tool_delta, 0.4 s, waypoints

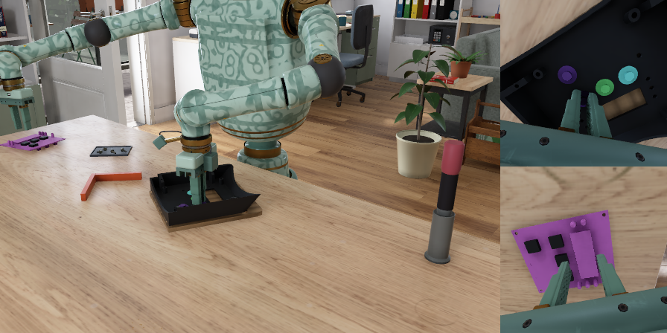R -734 466 1550, 7 100 -5, -86 8 50, 38. L -120 489 1045, 0 100 0, 37 0 93, 10. Base. Camera 1284, 0 37 93, 100 0 0

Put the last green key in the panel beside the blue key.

R500500500 L500500504500500500490 B500500500
